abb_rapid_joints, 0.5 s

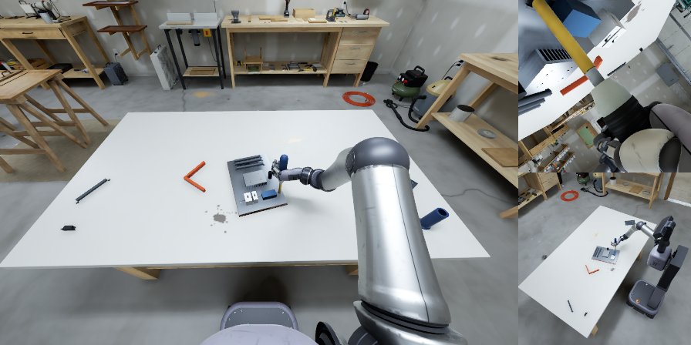R joints 111 8 -4 85 -75 72 -69, 612 -77 915, 92 39 -10, -40 90 -18, 0, tips 14 56 97, 17 60 104, 4 32 101, -10 46 101. Torso joints 765. Base. Head 0 50. Camera 128 -1 1434, 65 0 -76, 0 -100 0
MoveAbsJ [111.4,8.1,-4.4,84.7,-75.4,72.1,-68.8], vmax, fine, tool0;
g_MoveTo 0.0;
Set_thumb [14.0,56.3,97.5];
Set_index [17.5,60.3,104.2];
Set_middle [4.2,31.8,101.3];
Set_ring [-10.4,46.4,101.4];
Set_torso [765.3];
Set_base [0.0,0.0,0.0];
Set_head [-0.1,49.6];

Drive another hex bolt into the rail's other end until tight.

MoveAbsJ [111.8,8.2,-4.5,85.0,-75.5,72.3,-68.7], vmax, fine, tool0;
Set_thumb [15.8,69.9,88.5];
Set_index [16.7,52.5,102.9];
Set_middle [4.2,29.3,100.2];
Set_ring [-10.5,46.2,101.7];
Set_base [0.0,-0.1,0.0];
